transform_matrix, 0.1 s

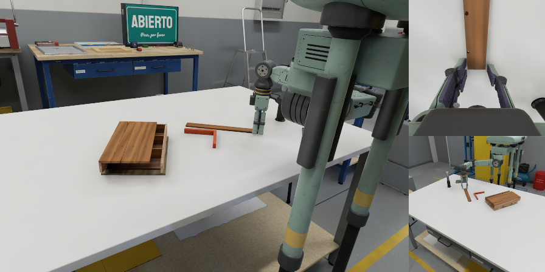R 617 -234 21, 0 0 -100, 75 -66 0, 43. Base. Camera -174 598 460, 75 -53 -40, -56 -83 5
matrix: 0.662 0.750 -0.002 0.617 0.750 -0.662 0.000 -0.234 -0.002 -0.002 -1.000 0.021; gripper: 0.043
base: 0.000 0.000 0.000

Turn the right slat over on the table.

matrix: 0.662 0.750 -0.001 0.617 0.750 -0.662 0.000 -0.233 -0.001 -0.001 -1.000 0.018
